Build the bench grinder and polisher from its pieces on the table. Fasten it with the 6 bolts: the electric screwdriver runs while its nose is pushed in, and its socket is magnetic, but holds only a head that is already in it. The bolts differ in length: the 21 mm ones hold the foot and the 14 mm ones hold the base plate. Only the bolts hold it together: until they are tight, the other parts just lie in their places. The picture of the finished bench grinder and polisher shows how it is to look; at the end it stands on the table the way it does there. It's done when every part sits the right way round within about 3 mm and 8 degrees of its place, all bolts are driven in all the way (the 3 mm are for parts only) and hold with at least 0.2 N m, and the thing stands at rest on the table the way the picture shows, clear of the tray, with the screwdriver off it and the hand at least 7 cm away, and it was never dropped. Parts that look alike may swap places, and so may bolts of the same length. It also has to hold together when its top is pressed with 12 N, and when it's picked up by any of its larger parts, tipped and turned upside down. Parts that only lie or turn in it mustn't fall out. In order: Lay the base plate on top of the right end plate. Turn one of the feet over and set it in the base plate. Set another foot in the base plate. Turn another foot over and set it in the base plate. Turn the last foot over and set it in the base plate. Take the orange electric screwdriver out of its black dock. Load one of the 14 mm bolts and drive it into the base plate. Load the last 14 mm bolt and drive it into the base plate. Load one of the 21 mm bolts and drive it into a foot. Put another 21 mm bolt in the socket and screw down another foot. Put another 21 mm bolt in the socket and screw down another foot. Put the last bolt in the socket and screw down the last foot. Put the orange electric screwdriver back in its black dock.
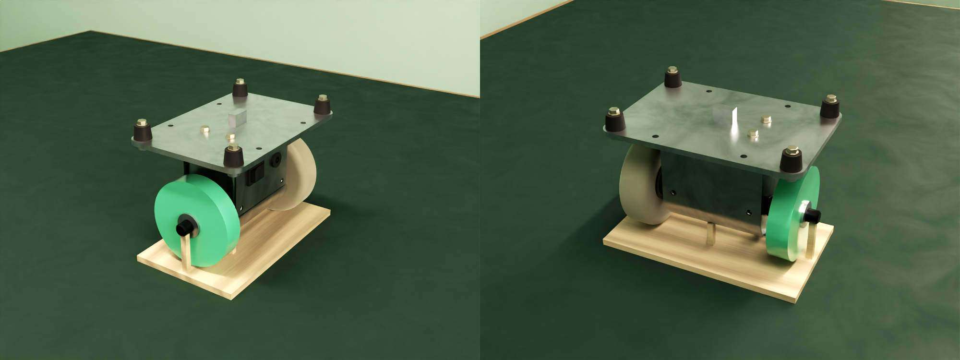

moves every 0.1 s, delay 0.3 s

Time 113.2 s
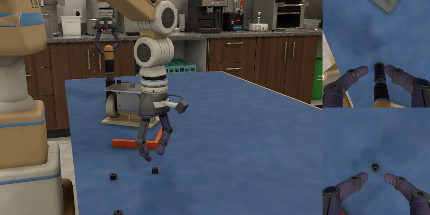C516 R495581440500600499437499422026t500478646i500521646e462476412 L441544631501600499599499510026t500522646i500479647e397452652

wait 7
R499501500
R500505500
R500512501
R500518501
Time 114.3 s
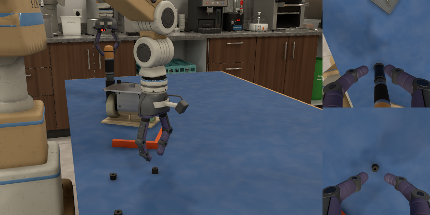C516 R495581439500600499437499422026t500478646i500521646e462476412 L441544632502600500599498510026t500522646i500479647e396452652

R499518500
R498513500
R498507500
R499502500e499507500
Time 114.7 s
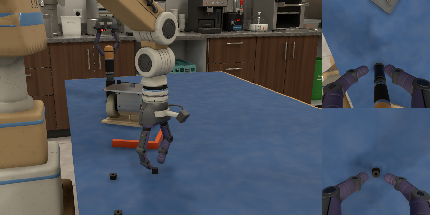C516 R495587440500600499437499422026t500478646i500521646e463479415 L441544632502600500599498510026t500522646i500479647e396452652

R499500500
hold
hold
hold
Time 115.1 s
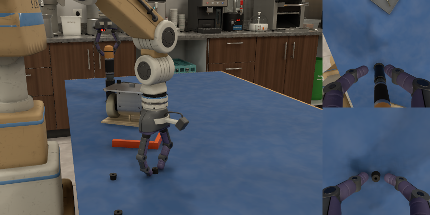C516 R495590440500600499437500422026t500479646i500521646e463483415 L441544632502600500599498510026t500522646i500479647e396452652

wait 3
Rt500499500
hold
R498499499
R498498499
hold
hold
Rt500505500i500495500
hold
Rt500505500i500495500
Rt500505500i500495500
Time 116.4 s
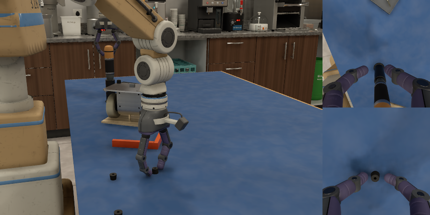C516 R495590440500600499437499422026t500478646i500521646e463483415 L441544632502600500599498510026t500522646i500479647e396453652

R499498500t500505500i500495500
Rt500505500i500495500
Rt500501499i500498499
Rt500503498i500495497
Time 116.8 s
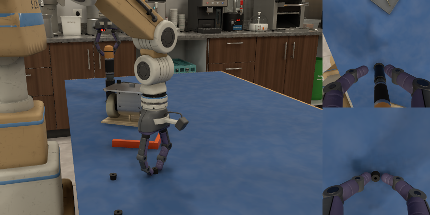C516 R495590440500600499437499422016t500483646i500516646e463483415 L441544632502600500599498510026t500522646i500479647e396453652

hold
Rt500504499i500494498
Ri500495499
hold
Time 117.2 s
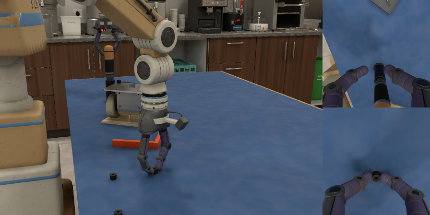C516 R495590440500600499437499422011t500486646i500514646e463483415 L441544632502600500599498510026t500522646i500479647e396453652

hold
hold
hold
hold
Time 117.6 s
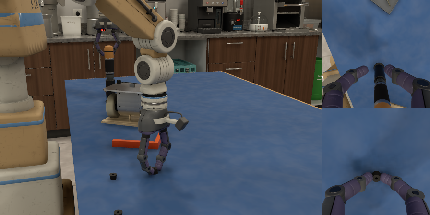C516 R495590440500600499437499422011t500487646i500514647e463483415 L441544632502600500599498510026t500522646i500479647e396453652

hold
Ri500494498
hold
R499497500
R499495500
R500491502
R500485504
R498480513
R497479526
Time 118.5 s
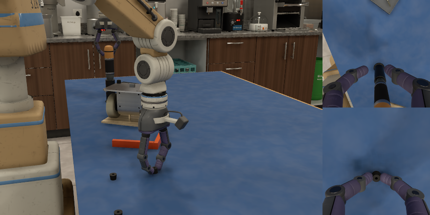C516 R495589439500600499437499422011t500486646i500513647e463483414 L441544632502600500599498510026t500522646i500479647e396453652

R495480537
R494481542
R494481545
R494481547
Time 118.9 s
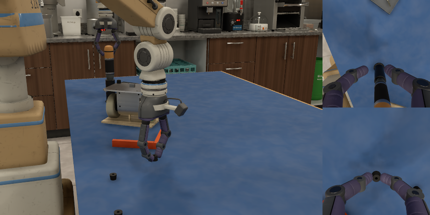C516 R495582445500600499437500422011t500486646i500513647e464479415 L441544631502600500599498510026t500522646i500479647e396453652

R494481548
R493481548e514491537
R494481547
R495481546
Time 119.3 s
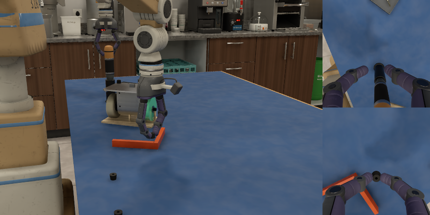C516 R493576461501600499437500422010t500486646i500513647e469477425 L441544632502600500599499510026t500522646i500479647e396453652

R496481546e508487542
R497480546 Le501502498
R496481547e503486545
R494482548e499482549
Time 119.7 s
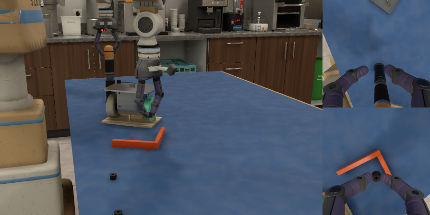C516 R491567485500600499437499422010t500486646i500513647e474473440 L441544632501600499599499510026t500522646i500479647e397452652

R495480550
R495484547
R496489538
R497497523
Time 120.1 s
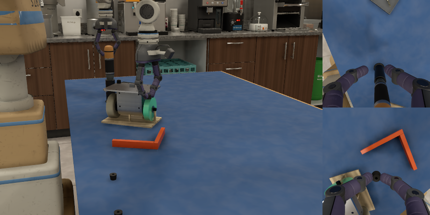C516 R489559505500600499437499422010t500486646i500513647e476466460 L441544632502600499599498510026t500522646i500479647e397452653

R497502512
R498503503
hold
R499500498
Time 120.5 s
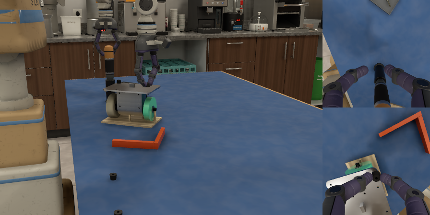C516 R488555522500600498437499422010t500486646i500513647e473464475 L441544632502600499599498510026t500522646i500479647e397451652

hold
hold
hold
hold
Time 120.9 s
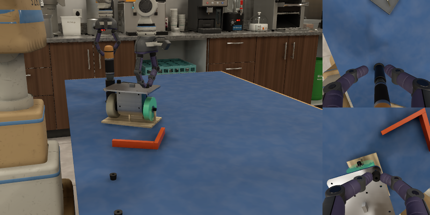C516 R488556523500600499437499422010t500486646i500513647e473465476 L441544632502600499599498510026t500522646i500479647e397451652

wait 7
R499500498
R499502498
R500505498
R500507498
R499505499
R499501499
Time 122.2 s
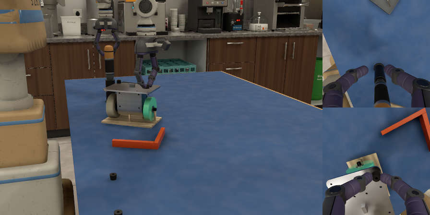C516 R488557523500600499437499422010t500486646i500513647e473466476 L441544632502600499599498510026t500522646i500479647e397451652

hold
hold
hold
hold
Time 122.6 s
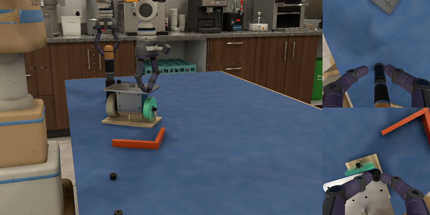C516 R488560523500600499437499422010t500486646i500513647e473467477 L441544632502600499599498510026t500522646i500479647e397451652

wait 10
R500498499
hold
hold
R499499499
hold
hold
hold
hold
hold
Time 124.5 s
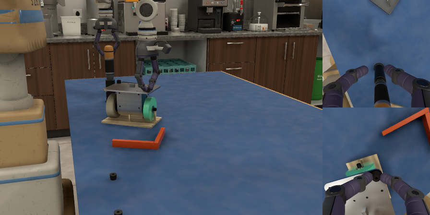C516 R488559523500600499437499422010t500486646i500513647e473467477 L441544632502600499599498510026t500522646i500479647e397451652

R499499498
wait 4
Ri500495499
hold
hold
Rt500502499i500497499
Rt500501500i500499500
Rt500498500i500502500
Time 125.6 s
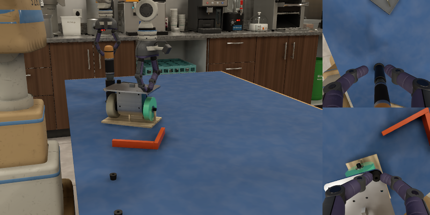C516 R488560523500600499437499422010t500487646i500513647e473467477 L441544632502600499599498510026t500522646i500479647e397451652

Rt500496500i500504500
Rt500493500i500507500
Rt500494500i500506500
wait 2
Ri500500499
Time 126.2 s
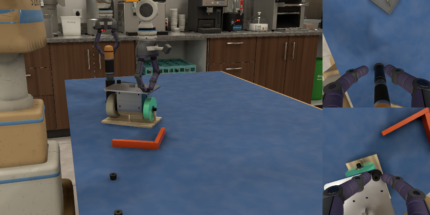C516 R488560523500600499437499422016t500483646i500516647e473467477 L441544632502600499599498510026t500522646i500479647e397451652

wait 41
R499498499
R499496498
R499491496
R498488492500502500500e501489495
R495492481500504500500
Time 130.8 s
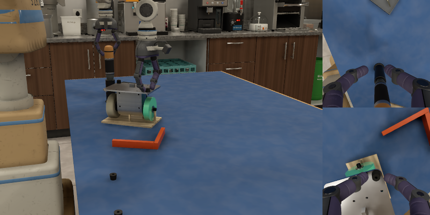C516 R488559523500600499437499422025t500479646i500520646e473467477 L441544632502600499599498510026t500522646i500479647e397451652

R492500469500507500500e506495472
R491508457500509500500
R491511450500510500500 L499498498
R491513449500511500500
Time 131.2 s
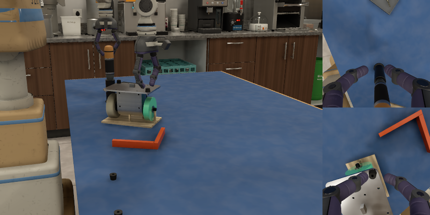C516 R488556519500600499435499424026t500478646i500520646e474464473 L441544632502600499599498510026t500522646i500479647e397451652

R492513449500511501500
R491512449500511501500
R490511449500511500500
R490511451499510500500
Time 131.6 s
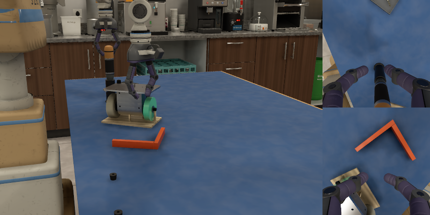C516 R484561500501600499425500434026t500478646i500521646e476466454 L441544632502600499599498510026t500522646i500479647e397451653

R490512453499510500500
R491514452500511500500
R491515451500511500500
R490514449500511501500
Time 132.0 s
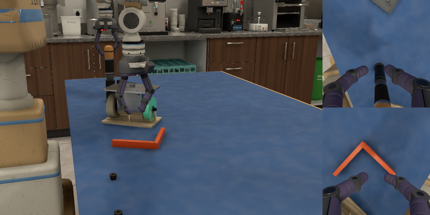C516 R481566481501600499416500445026t500478646i500521646e473469434 L441544632502600499599498510026t500522646i500479647e397451653

R489513450500511500500
R488513450499511500500
R488514451499510500500
R490512456500509500500
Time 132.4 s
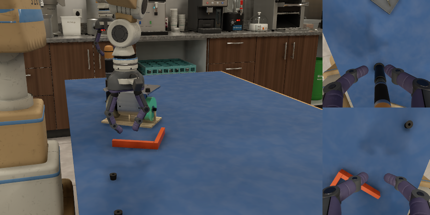C516 R477572461500600499409500459026t500479646i500521646e464473415 L441544632502600499599498510026t500522646i500479647e397451653

R493508463500508499500
R495504477500505500500
R497501488500503500500
hold
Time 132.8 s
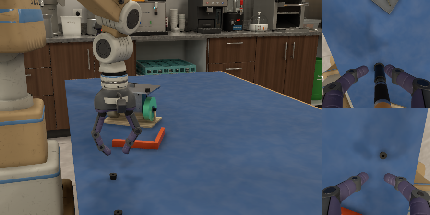C516 R473578440499600499403499474026t500479646i500521646e451476401 L441544631502600499599498510026t500522646i500479647e397451653

R499499500
hold
hold
hold
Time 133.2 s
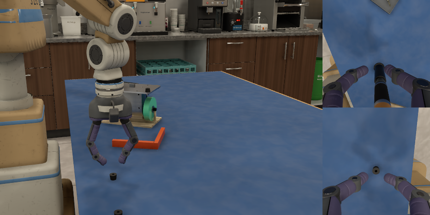C516 R471580431499600499402499481026t500478646i500521646e446476397 L441544631502600500599498510026t500522646i500479647e397451652

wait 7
R499499500499500500500
R499499501497500499500
R499500502491500498500
R497503504482500497500
R497506506474500496500e551510556
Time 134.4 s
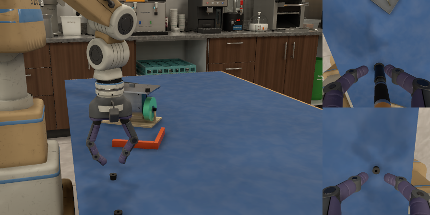C516 R471580431499600499402499481026t500478646i500521646e447476397 L441544631502600500599498510026t500522646i500479647e397451652

R497507507469500494500
R498507507467500493500e551523602
R498508507467500493500e535527613
R500507505470499493500e515529602
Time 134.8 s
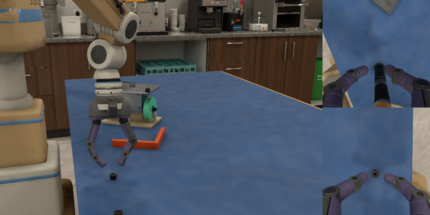C516 R471582431503597476402498481026t500479646i500521646e459479409 L441544631502600500599498510026t500522646i500479647e397451652

R499507504479499495500e499527570
R499509502488500497500
R499510500
R499509499
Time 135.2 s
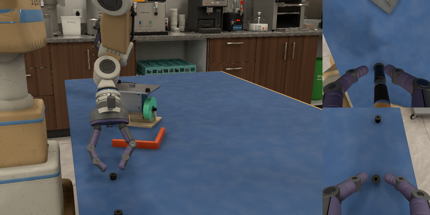C516 R471585433512576436402499481026t500478646i500521646e474489451 L441544632502600499599498510026t500522646i500479647e397451652

R499505499
hold
hold
hold
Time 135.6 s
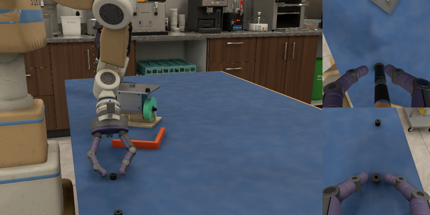C516 R471589434514569429402500481026t500478646i500521646e471496461 L441544632502600499599498510026t500522646i500479647e397451652

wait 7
R499501499
hold
hold
R498499499
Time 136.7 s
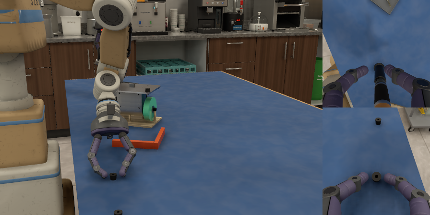C516 R471589434514569429402500481026t500478646i500521646e471497461 L441544632502600499599498510026t500522646i500479647e397451653

hold
R499499499t500505500i500496500
hold
Rt500505500i500496500
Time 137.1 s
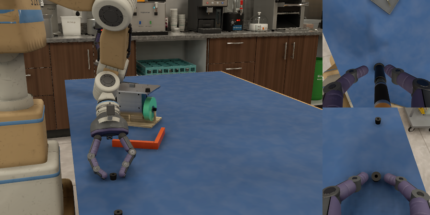C516 R470590434514569429402500481026t500479646i500521646e471497461 L441544632502600499599498510026t500522646i500479647e397451653

Rt500505500i500496500
Rt500505500i500496500
Rt500505500i500496500
Rt500502499i500497499
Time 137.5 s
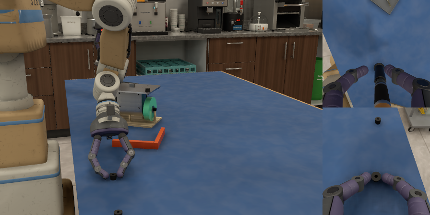C516 R470590433514569429402500481017t500484646i500517646e471497461 L441544632502600499599498510026t500522646i500479647e397451653

Rt500503498i500495498
Rt500505498i500493498
hold
hold
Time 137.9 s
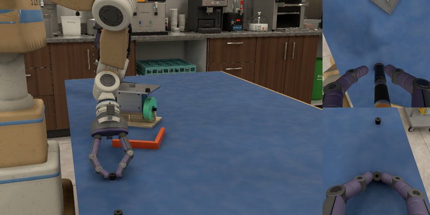C516 R470590434514569429402500481013t500486647i500515647e471497461 L441544632502600499599498510026t500522646i500479647e397451653

R499500499
hold
hold
hold
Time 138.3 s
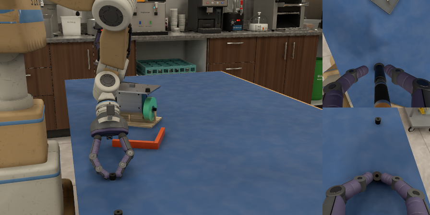C516 R470590434514569429402500481012t500487646i500515647e471497461 L441544632502600499599498510026t500522646i500479647e397451653

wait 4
R499499499
R499497499t500504499
R499494499501500501500
R499492498506500501500
R500492497513500502500
R499493496520500504500
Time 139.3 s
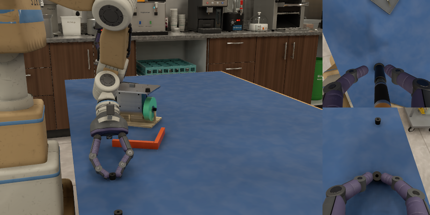C516 R470589434514569429402500481012t500487646i500515647e471497461 L441544632502600499599498510026t500522646i500479647e397451652

R499494495526501506500
R500496495532501507500
R500498495537501508500
R501499495543500508500
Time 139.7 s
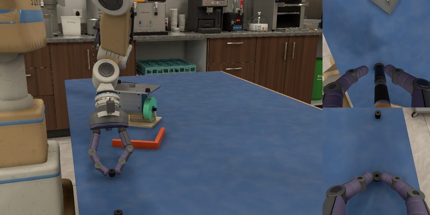C516 R470587433510583445402499481012t500487647i500515647e474488448 L441544632502600499599498510026t500522646i500479647e397451653

R502499495545500507500e427501419
R503499494544500506500e440512449
R503500493540500506500
R503502494534500505500
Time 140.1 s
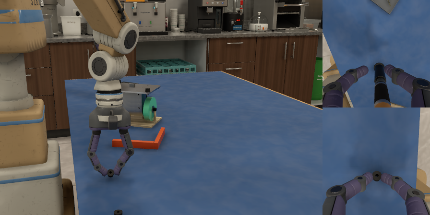C516 R470588433498600497402498481011t500487647i500515647e458476408 L441544631502600499599498510026t500522646i500479647e397451653

R502505496528500504500
R500506497522500503500
R498505498516500503500
R498502499
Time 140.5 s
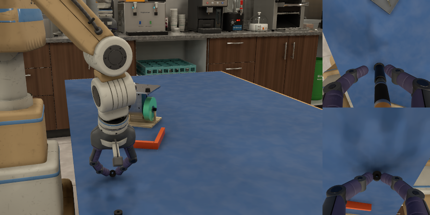C516 R471589432489587548402499480011t500487647i500514647e443481395 L441544631501600500599499510026t500522646i500479647e397451652

Rt500503499i500496498
R498500500500501500500t500501500i500499500
Rt500499500i500501500
Rt500496500i500503500
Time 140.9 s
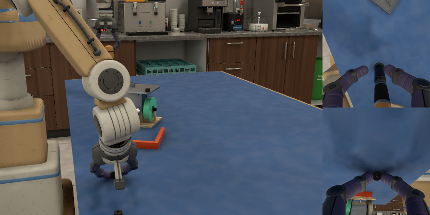C516 R471591432486576564402499480011t500487646i500514647e445487398 L441544631502600500599498510026t500522646i500479647e397451652

Rt500493500i500505500
Rt500490500i500507500
Rt500490500i500505500
Rt500492500i500504500
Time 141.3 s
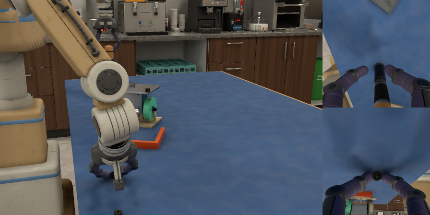C516 R471591432487576564402499481015t500485646i500517647e445487398 L441544631502600500599498510026t500522646i500479647e397451652

R499499501498500500500
R499498502494500499500i500502500
R499497502488500498500t500501500i500497499
R498496504481500496500t500503500i500494499
